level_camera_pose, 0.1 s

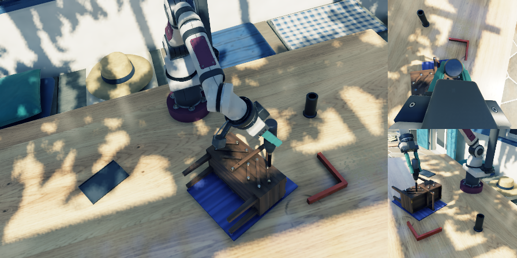R 99 690 565, 47 85 23, 44 0 -90, 32. Camera 947, -11 74 66, 99 14 0
R525673391547585523544500410032

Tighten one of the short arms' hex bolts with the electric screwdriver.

R524672391547585523544500410000
